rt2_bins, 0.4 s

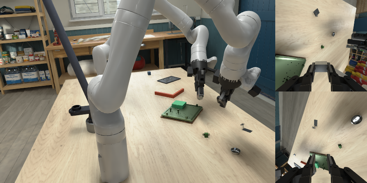R 492 -227 928, 17 48 -86, -73 -53 -44, 31. L 465 -64 902, -23 -66 -71, -12 -71 69, 31. Camera 71 -945 1265, 12 93 -34, 99 -16 -7

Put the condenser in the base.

0 121 122 122 79 146 126 163 111 137 116 185 141 181 190
